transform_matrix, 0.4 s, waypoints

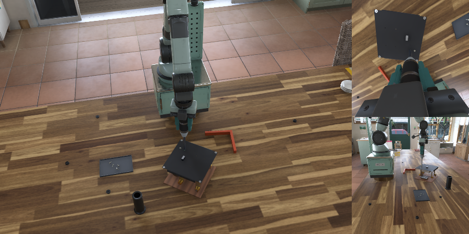R 362 -55 255, 0 0 -100, -34 -94 0, 37. Camera 1272 -223 1213, -71 11 -70, 18 98 -3
matrix: 0.941 -0.338 0.005 0.362 -0.338 -0.941 0.000 -0.055 0.005 -0.001 -1.000 0.255; gripper: 0.037

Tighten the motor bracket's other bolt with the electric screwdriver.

matrix: 0.941 -0.339 0.011 0.362 -0.339 -0.941 -0.001 -0.055 0.010 -0.003 -1.000 0.251; gripper: 0.000
